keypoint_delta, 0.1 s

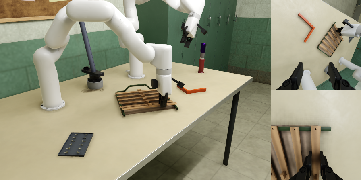R 128 465 1011, 0 100 0, 22 0 -98, 18. L 306 235 1383, -35 86 -38, -49 -52 -70, 62. Camera 512, -1 37 93, 100 2 0

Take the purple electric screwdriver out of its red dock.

R500502500503499484495500517 L529490538509515511511504517
